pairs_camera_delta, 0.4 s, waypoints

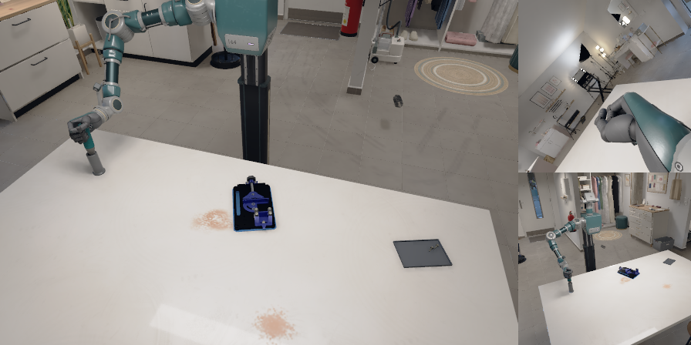R -621 -122 1155, 32 66 -68, -95 22 -23, 0, tips 33 63 101, 21 40 67, 5 38 70, -9 35 71, -23 33 71. Base. Camera 886, 0 -75 -66

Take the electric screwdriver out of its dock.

position x=+0 y=-43 z=-40 rotation rx=-0.9 ry=+0.2 rz=-0.1 thumb thumb_x=+0 thumb_y=+2 thumb_z=-1 index index_x=+0 index_y=+4 index_z=-9 middle middle_x=+0 middle_y=+3 middle_z=-13 ring ring_x=-1 ring_y=+7 ring_z=-22 little little_x=+1 little_y=+7 little_z=-26 | base forward=+0 left=+0 turn_left=+0.0
